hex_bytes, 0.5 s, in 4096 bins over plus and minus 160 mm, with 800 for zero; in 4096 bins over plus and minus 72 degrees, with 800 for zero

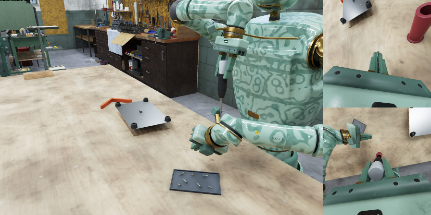R 204 204 806, -23 97 -12, -48 0 88, 31. L 107 433 714, -34 65 68, 87 49 -2, 2. Base. Camera 1251, -1 37 93, 100 2 0

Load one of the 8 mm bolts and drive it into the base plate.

800800800800800800FEEA2D7999B690AA6A451F85800800800
